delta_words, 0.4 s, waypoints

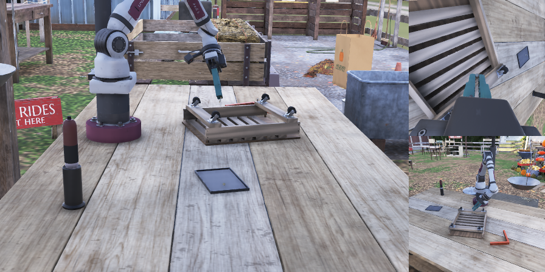R 55 356 1697, 16 77 -62, -22 -58 -78, 6. Camera 475, 1 28 96, 100 -2 0

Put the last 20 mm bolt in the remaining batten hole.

R left 70 up 20 away 60 tipaway 16 cw 13 tipright 19 close 3
